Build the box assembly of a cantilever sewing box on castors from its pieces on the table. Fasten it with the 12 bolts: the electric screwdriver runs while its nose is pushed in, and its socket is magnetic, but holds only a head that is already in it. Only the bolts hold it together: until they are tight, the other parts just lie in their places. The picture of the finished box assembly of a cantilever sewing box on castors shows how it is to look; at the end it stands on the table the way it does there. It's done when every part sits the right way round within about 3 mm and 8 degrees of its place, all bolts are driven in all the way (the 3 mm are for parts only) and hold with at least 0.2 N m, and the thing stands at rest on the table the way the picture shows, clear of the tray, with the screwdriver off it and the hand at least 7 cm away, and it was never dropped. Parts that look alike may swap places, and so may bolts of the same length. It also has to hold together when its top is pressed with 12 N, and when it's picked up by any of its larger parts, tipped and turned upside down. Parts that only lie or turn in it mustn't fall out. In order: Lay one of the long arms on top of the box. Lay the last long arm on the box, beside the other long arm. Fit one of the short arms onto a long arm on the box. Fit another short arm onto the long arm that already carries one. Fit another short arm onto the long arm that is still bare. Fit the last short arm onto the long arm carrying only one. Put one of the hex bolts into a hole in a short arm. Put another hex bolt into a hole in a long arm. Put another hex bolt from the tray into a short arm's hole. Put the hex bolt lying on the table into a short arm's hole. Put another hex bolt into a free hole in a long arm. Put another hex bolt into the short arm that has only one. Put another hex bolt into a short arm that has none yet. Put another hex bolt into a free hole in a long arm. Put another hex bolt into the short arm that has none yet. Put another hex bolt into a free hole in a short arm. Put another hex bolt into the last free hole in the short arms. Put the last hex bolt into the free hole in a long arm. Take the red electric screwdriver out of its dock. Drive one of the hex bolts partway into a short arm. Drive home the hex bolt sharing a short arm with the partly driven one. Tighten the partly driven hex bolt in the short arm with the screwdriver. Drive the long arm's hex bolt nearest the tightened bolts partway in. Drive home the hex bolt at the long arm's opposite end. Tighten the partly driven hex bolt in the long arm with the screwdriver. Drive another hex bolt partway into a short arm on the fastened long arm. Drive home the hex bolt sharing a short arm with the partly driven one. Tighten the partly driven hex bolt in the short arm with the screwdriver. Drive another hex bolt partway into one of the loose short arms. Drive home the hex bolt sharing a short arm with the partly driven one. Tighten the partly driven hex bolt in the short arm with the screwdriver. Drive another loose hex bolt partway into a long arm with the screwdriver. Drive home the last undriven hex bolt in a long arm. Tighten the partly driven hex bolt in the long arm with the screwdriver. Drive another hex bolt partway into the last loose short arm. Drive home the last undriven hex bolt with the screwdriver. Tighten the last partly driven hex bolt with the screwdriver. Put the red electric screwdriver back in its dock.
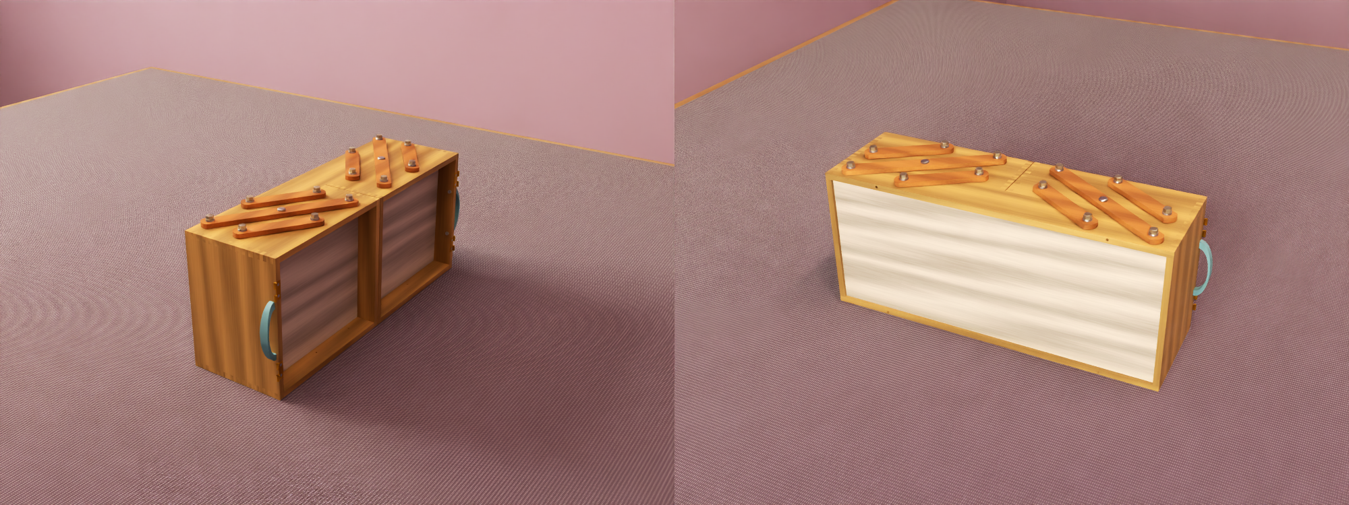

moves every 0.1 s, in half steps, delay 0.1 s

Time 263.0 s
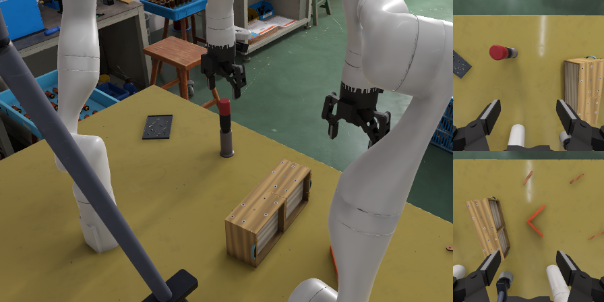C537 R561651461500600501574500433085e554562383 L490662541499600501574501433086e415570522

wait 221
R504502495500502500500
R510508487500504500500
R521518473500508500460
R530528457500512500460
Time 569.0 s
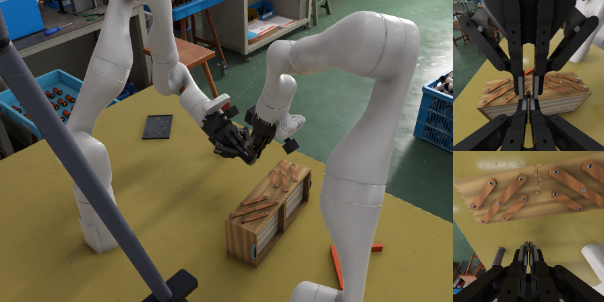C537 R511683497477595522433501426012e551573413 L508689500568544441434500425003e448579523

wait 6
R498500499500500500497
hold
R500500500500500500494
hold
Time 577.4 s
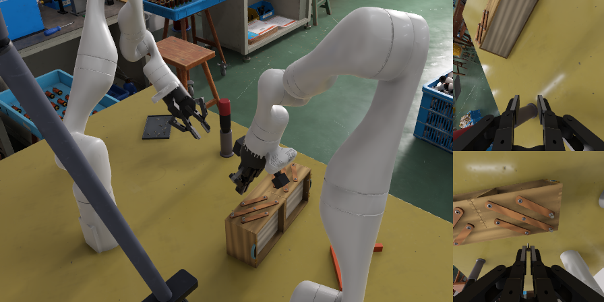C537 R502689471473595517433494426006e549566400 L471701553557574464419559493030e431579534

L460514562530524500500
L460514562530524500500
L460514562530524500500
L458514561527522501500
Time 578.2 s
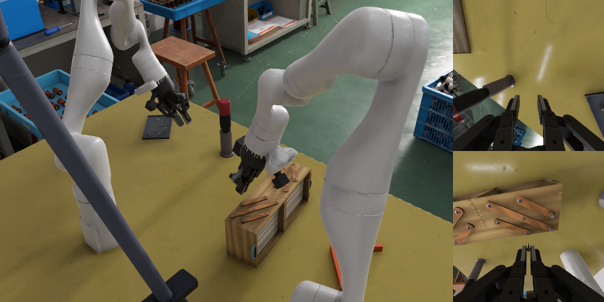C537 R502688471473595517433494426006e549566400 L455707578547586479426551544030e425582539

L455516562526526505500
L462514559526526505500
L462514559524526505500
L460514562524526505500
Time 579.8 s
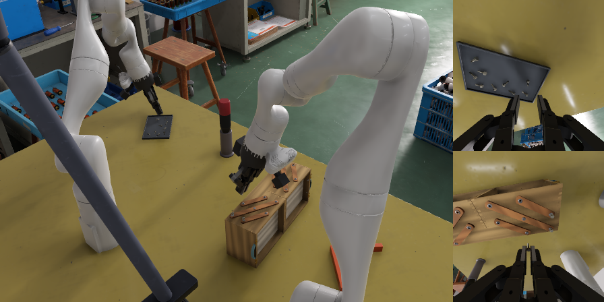C537 R502688471473595517433494426006e549566400 L427722620527596506470502595030e415595554

hold
hold
hold
hold
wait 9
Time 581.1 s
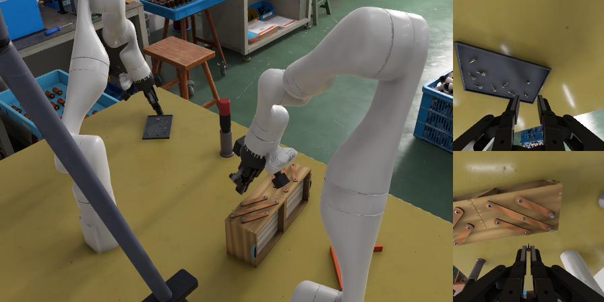C537 R502689471473595517433494426006e549566400 L427723619527596507470502595030e415595554

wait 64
L500500500500500500481
hold
hold
hold
hold
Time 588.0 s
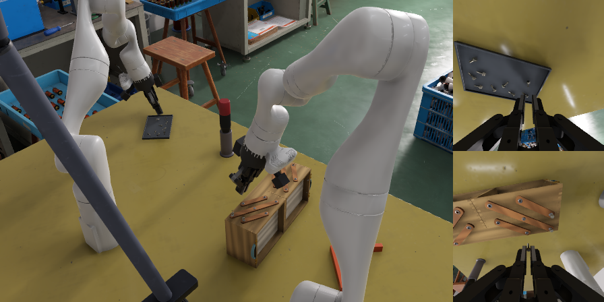C537 R502689471473595517433494426006e549566400 L427723619527596507470502595011e415595554

L500502500500502500500
L500506500
L500514500500504500500
L501520498
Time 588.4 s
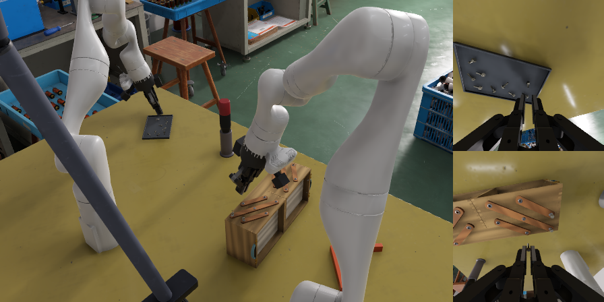C537 R502689471473595517433494426006e549566400 L427724619527596506471502596011e415596555

L501520498500504500500
L503518500
L500516500
L500512500
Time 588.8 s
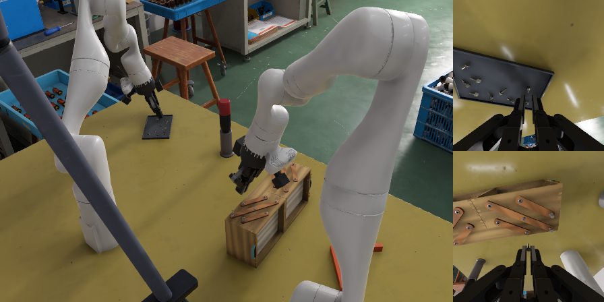C537 R502689471473595517433494426006e549566400 L428728619527596506473502596011e415598557

L499508502
hold
L500502500
L500500500500500500496
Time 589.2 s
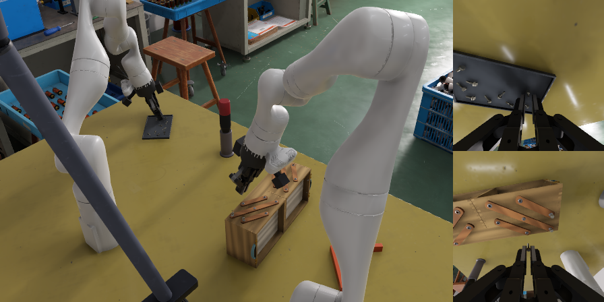C537 R502689471473595517433494426006e549566400 L427729619527596505473502596011e414599558

hold
hold
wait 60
R500502500
R500506500
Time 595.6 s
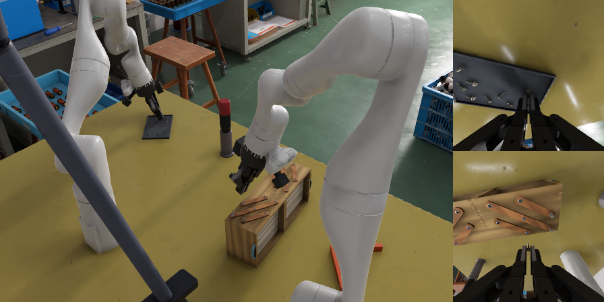C537 R502689471473595517433494426006e549566400 L427729619527596505473502596003e414599558

R501512498
R501514498
R501516498
R500514500
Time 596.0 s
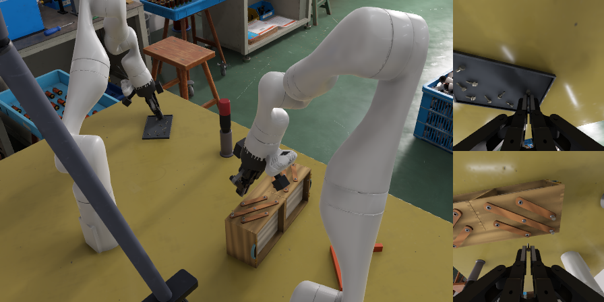C537 R502690471473595517433494426006e549567401 L427729619527596505473502596003e414599558

R502514501
R502514501
R503514500
R501514498
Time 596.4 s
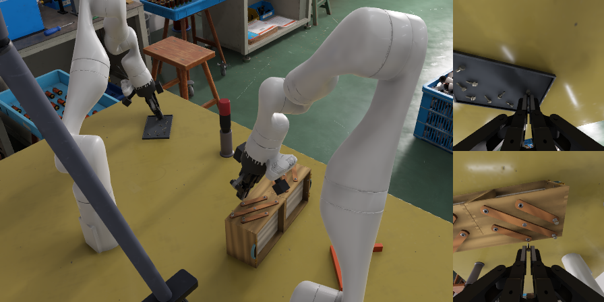C537 R502694471473595517433494426006e550568403 L427729619527596505473502596003e414599558

R501512498
R501508498
R501506498
hold
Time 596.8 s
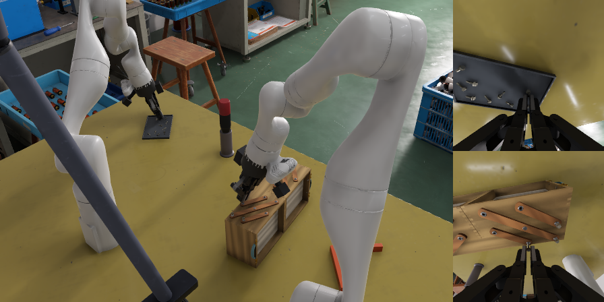C537 R502695471473595517433494426006e550568404 L427729619527596505473502596003e414599558

hold
hold
hold
hold
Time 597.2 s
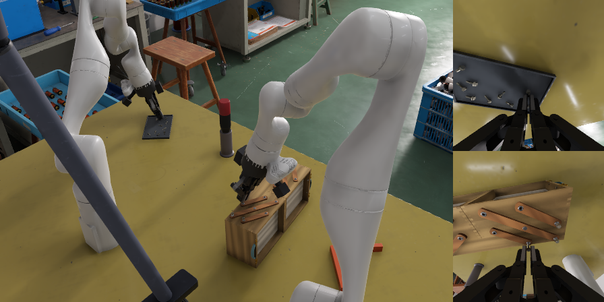C537 R502695471473595517433494426006e550568404 L427729619527596505473502596003e414599558

R501502498
R501498498
R500492500
R499482502
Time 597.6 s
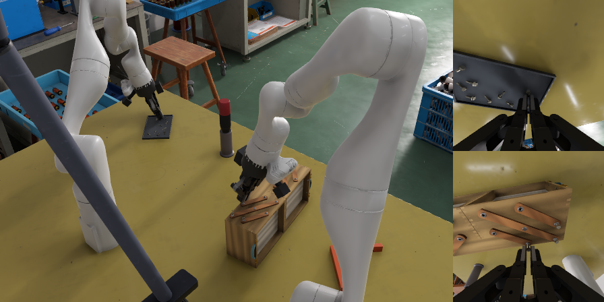C537 R502695471473595517433494426006e550568404 L427729619527596505473502596003e414599558

R498480499
R498480499
R498482499
R499484502
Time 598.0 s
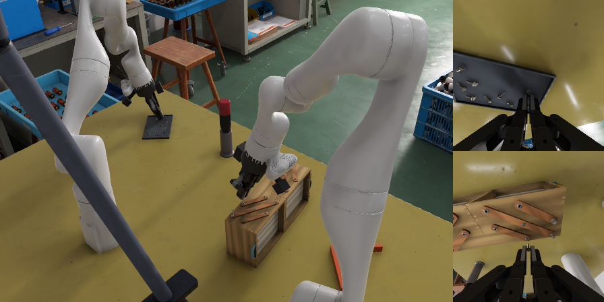C537 R502692471473595517433494426006e549567402 L427729619527596505473502596003e414599558

R499488502
R499490502
hold
hold
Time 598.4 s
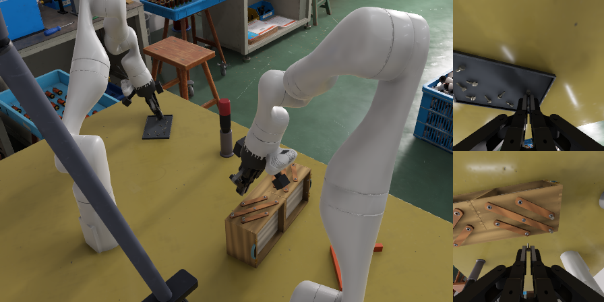C537 R502689471473595517433494426006e549566400 L427729619527596505473502596003e414599558

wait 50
R500504500
R500510500
R501514498
R501514498
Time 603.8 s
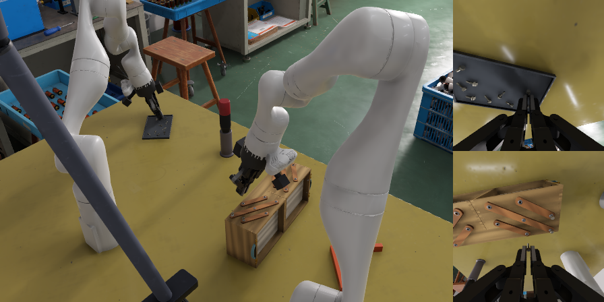C537 R502690471473595517433494426006e549566400 L427729619527596505473502596003e414599558

R500514500
R500514500
R502514501
R503514500
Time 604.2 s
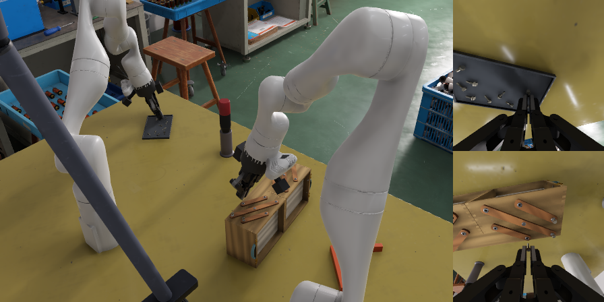C537 R502693471473595517433494426006e550567402 L427729619527596505473502596003e414599558

R500514500
R500514500
R501510498
hold
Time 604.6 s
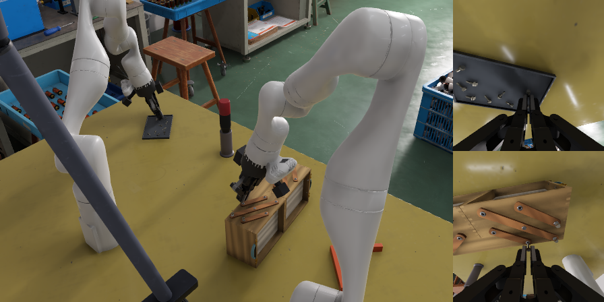C537 R502695471473595517433494426006e550568404 L427729619527596505473502596003e414599558

hold
hold
hold
hold
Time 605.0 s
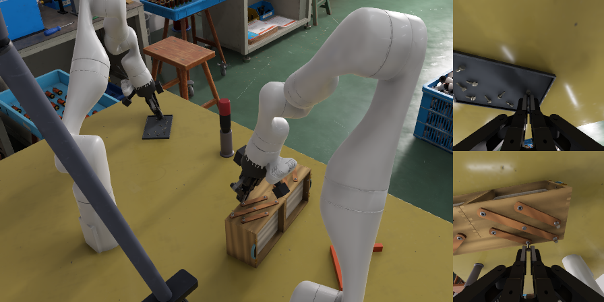C537 R502695471473595517433494426006e550568404 L427729619527596505473502596003e414599558

hold
R503506500
R503502500
R501496498
R501488498
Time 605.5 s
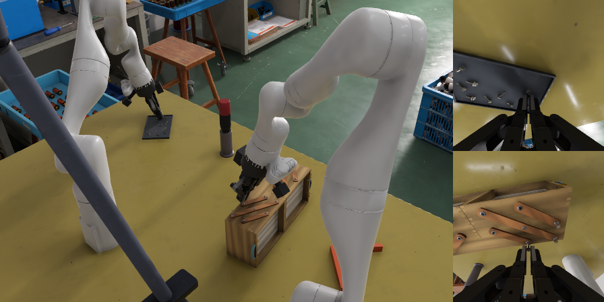C537 R502695471473595517433494426006e550568404 L427729619527596505473502596003e414599558

R499480502
R500480500
R498482499
R498482499
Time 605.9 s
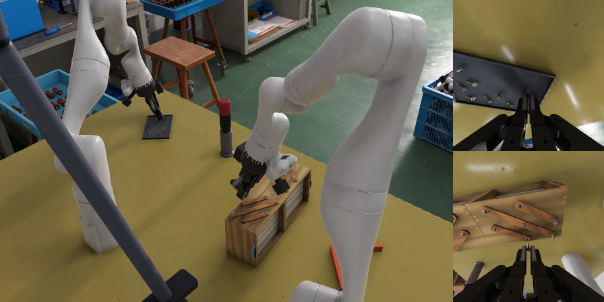C537 R502692471473595517433494426006e550567402 L427729619527596505473502596003e414599558

R497486500
R499492502
R500496500
R500496500
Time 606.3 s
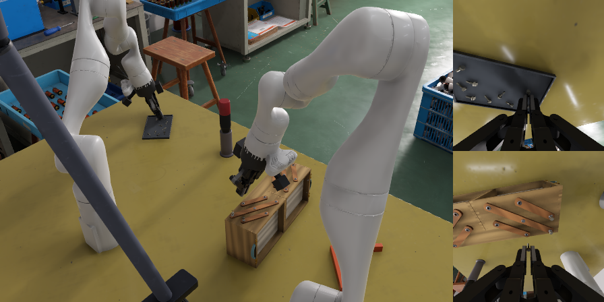C537 R502689471473595517433494426006e549566400 L427729619527596505473502596003e414599558

hold
hold
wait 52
R500504500
R500510500
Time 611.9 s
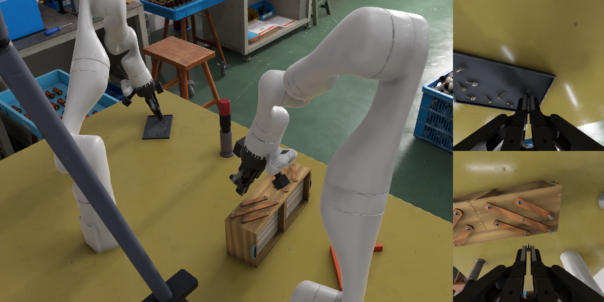C537 R502689471473595517433494426006e549566400 L427729619527596505473502596003e414599558

R500514500
R500514500
R500514500
R500514500
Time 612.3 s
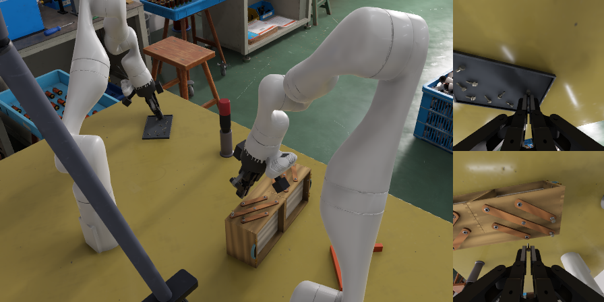C537 R502692471473595517433494426006e550567401 L427729619527596505473502596003e414599558

R502514501
R503514500
R502514501
R500514500
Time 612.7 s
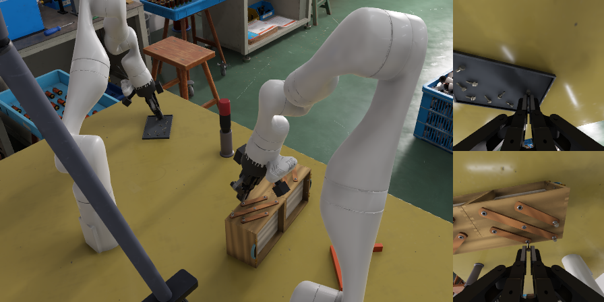C537 R502695471473595517433494426006e550568403 L427729619527596505473502596003e414599558

R500510500
hold
R501510498
hold
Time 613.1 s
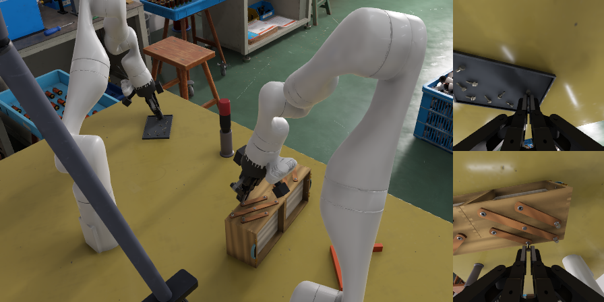C537 R502695471473595517433494426006e550568404 L427729619527596505473502596003e414599558

hold
hold
R501508498
R501506498
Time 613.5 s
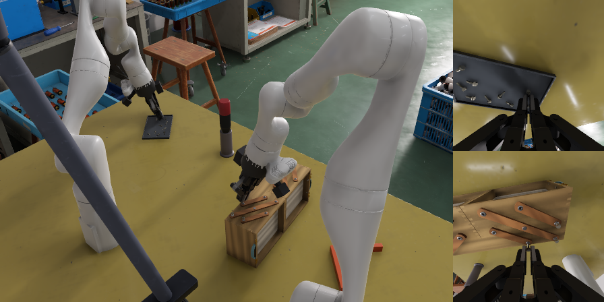C537 R502695471473595517433494426006e550568404 L427729619527596505473502596003e414599558

R501502498
R501496498
R501488498
R500480500
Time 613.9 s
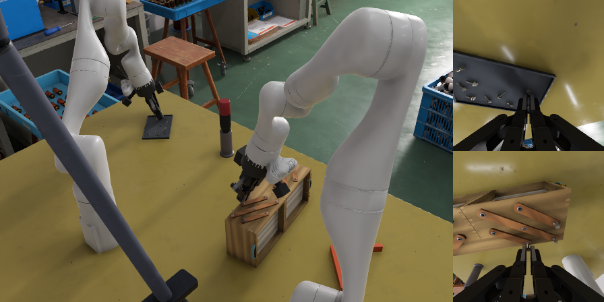C537 R502695471473595517433494426006e550568404 L427729619527596505473502596003e414599558

R500478500
R497480500
R497482500
R497486500
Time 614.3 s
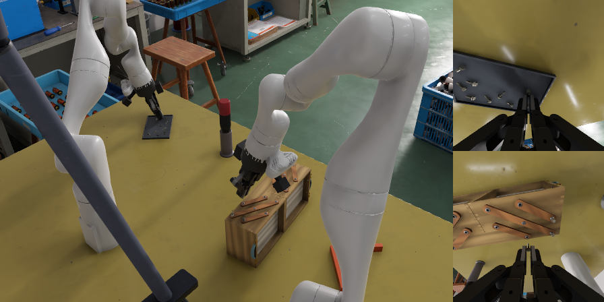C537 R502691471473595517433494426006e549567401 L427729619527596505473502596003e414599558

R500490500
R500494500
hold
hold
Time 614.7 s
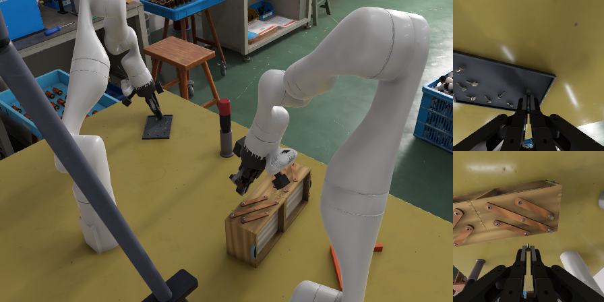C537 R502689471473595517433494426006e549566400 L427729619527596505473502596003e414599558

hold
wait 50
R503498500
R506492502
R518488509503500502500 L498498499
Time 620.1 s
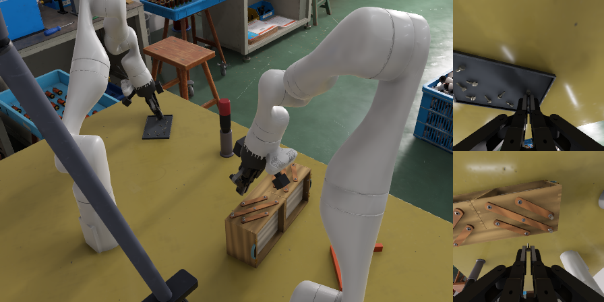C537 R502689471473595517433494426006e549566400 L427729619527596505473502596003e414599558

R537486518505502504500 L498490499
R559492528508504506500 L500482500
R572496537510504507500 L500474503
R586502543511504508500 L500474500e511488488
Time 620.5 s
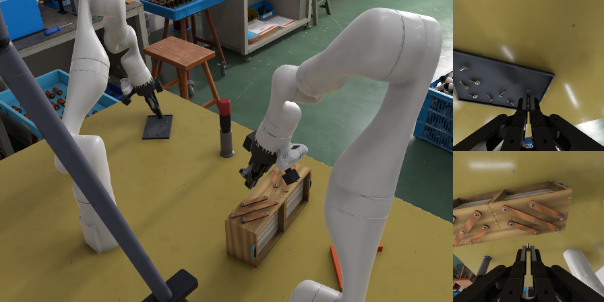C537 R509686474471594521432495427006e553566397 L427727619527596506473502596003e414598557

R594504549513504510500 L500476500
R598508547513506510500 L500484500
R596510546513506510500 L500492500
R592512545513506510500
